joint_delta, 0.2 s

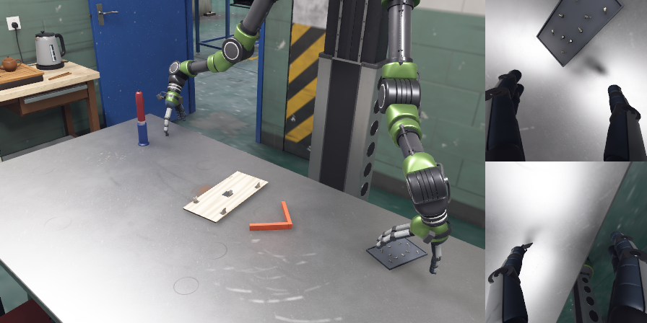R joints 82 22 50 39 -83 69, 220 -677 31, 0 0 -100, -94 -35 0, 126, tips 0 -75 145, 12 74 147, -12 74 147. L joints 38 24 56 -23 -81 -109, 456 525 80, -4 -35 -93, -33 89 -32, 126, tips 0 76 146, 12 -74 147, -12 -74 146. Torso joints 753. Base. Camera 1453 824 836, -67 -59 -46, -67 75 2

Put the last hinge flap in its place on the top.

R488490513496507511500t500501500i500500500m500500500 Li500500500m500500500 B500500500
